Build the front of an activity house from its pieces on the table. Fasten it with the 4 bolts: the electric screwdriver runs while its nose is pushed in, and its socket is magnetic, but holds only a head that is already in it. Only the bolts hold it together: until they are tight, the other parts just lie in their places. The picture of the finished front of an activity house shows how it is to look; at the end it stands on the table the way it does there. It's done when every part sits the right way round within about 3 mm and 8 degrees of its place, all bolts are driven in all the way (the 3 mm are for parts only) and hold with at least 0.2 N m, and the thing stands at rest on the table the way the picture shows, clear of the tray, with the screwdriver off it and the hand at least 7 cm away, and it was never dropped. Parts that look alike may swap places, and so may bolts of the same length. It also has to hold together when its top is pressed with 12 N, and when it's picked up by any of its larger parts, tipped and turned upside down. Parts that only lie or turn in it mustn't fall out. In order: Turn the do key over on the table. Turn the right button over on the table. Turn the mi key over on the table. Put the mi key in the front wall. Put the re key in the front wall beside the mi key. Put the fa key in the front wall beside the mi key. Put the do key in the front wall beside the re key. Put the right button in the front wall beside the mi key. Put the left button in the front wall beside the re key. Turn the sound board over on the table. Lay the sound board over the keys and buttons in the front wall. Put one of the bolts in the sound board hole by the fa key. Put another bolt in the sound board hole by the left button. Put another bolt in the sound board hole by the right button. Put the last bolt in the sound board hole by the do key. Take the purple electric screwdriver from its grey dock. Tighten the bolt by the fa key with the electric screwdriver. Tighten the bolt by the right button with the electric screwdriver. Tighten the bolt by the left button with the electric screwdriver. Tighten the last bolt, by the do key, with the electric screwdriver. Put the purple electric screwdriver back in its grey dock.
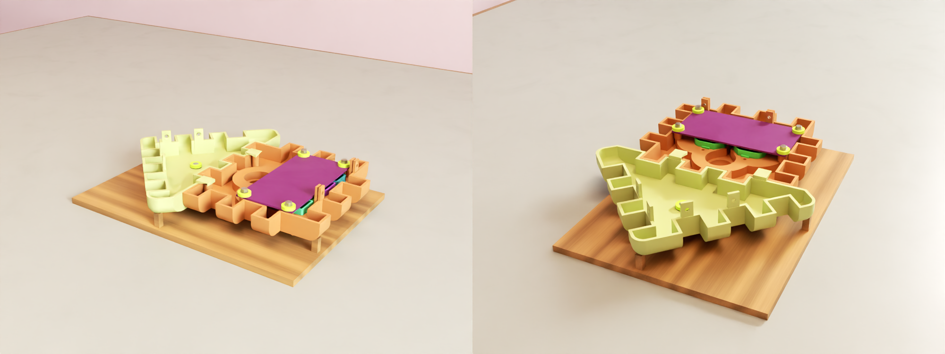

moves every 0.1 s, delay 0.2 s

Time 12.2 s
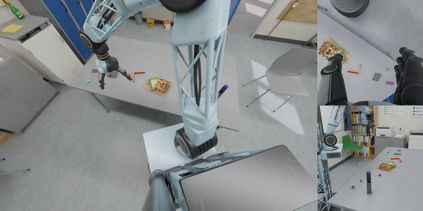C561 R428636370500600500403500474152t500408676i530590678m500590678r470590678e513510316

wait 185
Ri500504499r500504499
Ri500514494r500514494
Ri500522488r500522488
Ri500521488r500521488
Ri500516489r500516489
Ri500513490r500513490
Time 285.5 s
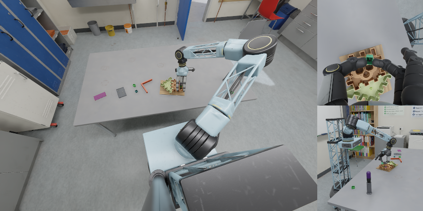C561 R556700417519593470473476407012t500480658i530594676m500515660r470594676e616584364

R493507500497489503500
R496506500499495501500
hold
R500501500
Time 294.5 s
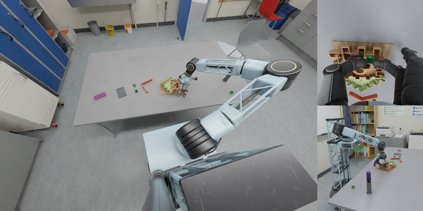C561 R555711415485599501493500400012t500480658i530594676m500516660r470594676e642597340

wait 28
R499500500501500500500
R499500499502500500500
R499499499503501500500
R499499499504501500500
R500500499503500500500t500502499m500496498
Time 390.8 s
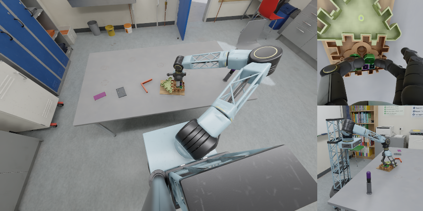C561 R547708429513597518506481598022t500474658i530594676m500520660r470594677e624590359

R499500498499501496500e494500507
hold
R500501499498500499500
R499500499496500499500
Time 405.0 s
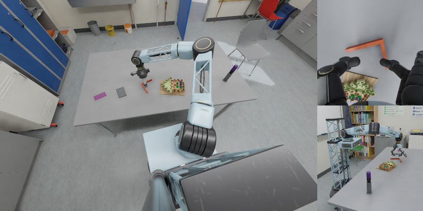C561 R460705426510599499479503598051t500462661i530624657m500536664r470625656e560602395

R444505491500495502500
R443505491500495503500e455513503
R443504490500495503500
R443504488500495502500e454512499
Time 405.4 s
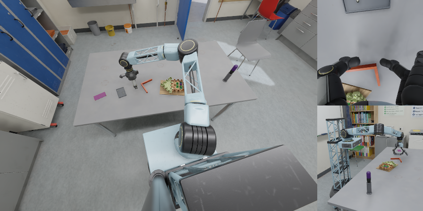C561 R436707422508600499470503595051t500462661i530624657m500536664r470625656e539607398

R443504485501494502500e453512497
R445506483501494503500
R445505483501495503500e455511493
R444502484501495502500
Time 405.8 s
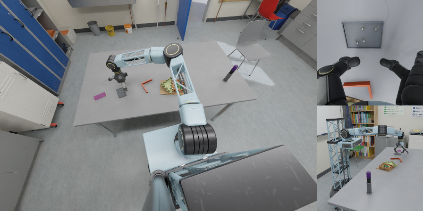C561 R411709416505600499462503593051t500462661i530624657m500536664r470625656e518612396

R443503483500494502500e451511487
R444503482500494503500
R447503482501495503500e455512483
R452504484501496502500
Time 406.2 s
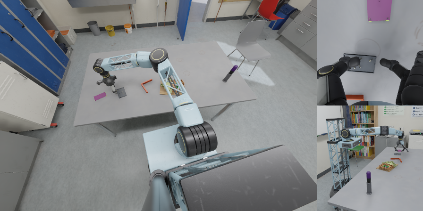C561 R386711408503600499455502589051t500462661i530624657m500536664r470625656e496617391

R460505487501496502500
R474501492e478506490
R487501495
hold
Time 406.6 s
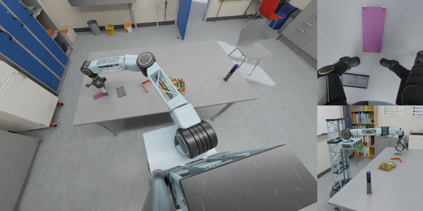C561 R369711403501600500450501587051t500462661i530624657m500536664r470625656e480620384

R499502499500499501500
hold
hold
hold
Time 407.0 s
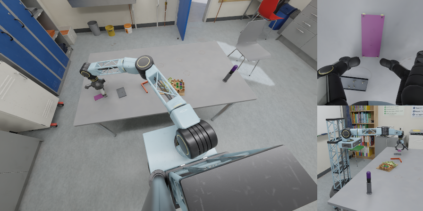C561 R367713403500600500449500586051t500462661i530624657m500536664r470625656e479622384

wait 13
R500501500
R498506500
R496512499500501500500
R496513499
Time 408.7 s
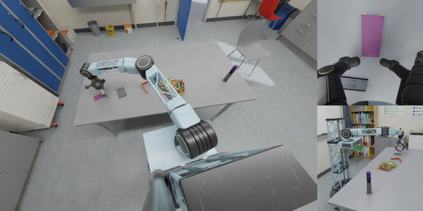C561 R367714403500600500449500586051t500462661i530624657m500536664r470625656e479623384

R499509501
hold
R500501500
hold
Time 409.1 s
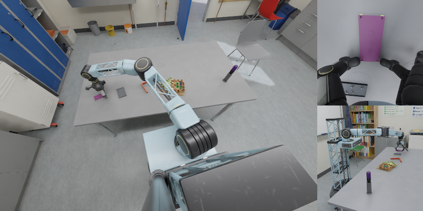C561 R366718403500600500450500587051t500462661i530624657m500536664r470625656e477625383

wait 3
R501500500
hold
R501501500
R501501500
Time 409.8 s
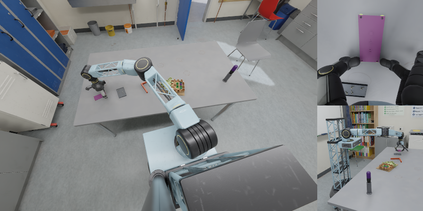C561 R366719402500600500450500587051t500462661i530624657m500536664r470625656e478625383

R501501500
R501501500
R500502500
R500503501
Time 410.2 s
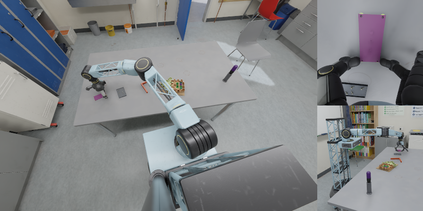C561 R366719402500600500450500587051t500462661i530624657m500536664r470625656e478625383

R500503500m500501500
R500499500
Rm500502501
Rt500499501
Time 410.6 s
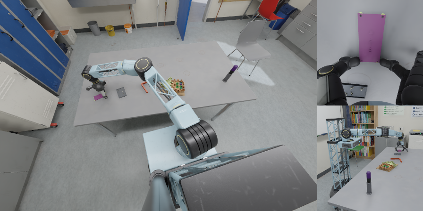C561 R366720403500600500450500587051t500462661i530624657m500536663r470625656e478625383

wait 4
Rt500503496m500497496
R501501500t500505496m500495496
R501502500m500495497
Rm500496499
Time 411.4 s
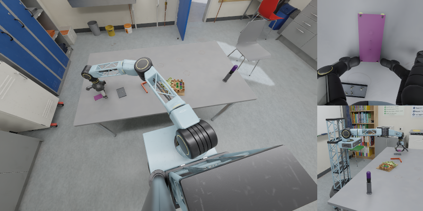C561 R366719403500600500450500587050t500462660i530624657m500536662r470625656e478625383

Rt500499501m500499500
R500499500t500499503i500499501m500496499r500498502
R500498500t500501502i500495504m500493498r500494506
R500497499t500503500i500493506m500493497r500493506
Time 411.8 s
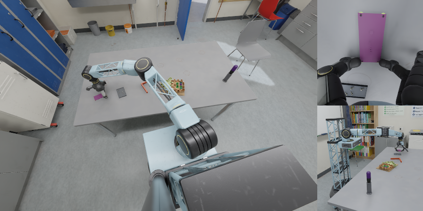C561 R366720403500600500450500587046t500464658i530624657m500533660r470625656e478625383

R500495499t500505498i500493506m500493498r500493506
R500492500t500506496i500492506r500492506
R500491500i500492506r500492506
R500494500i500492506r500492506
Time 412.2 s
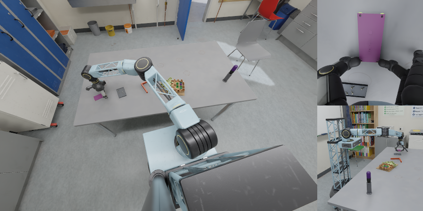C561 R366718402500600500450500587046t500463660i530618663m500532660r470618663e478624383

Rt500505498i500492505r500492505
Ri500493505r500492505
Ri500496503
Ri500496502r500493504
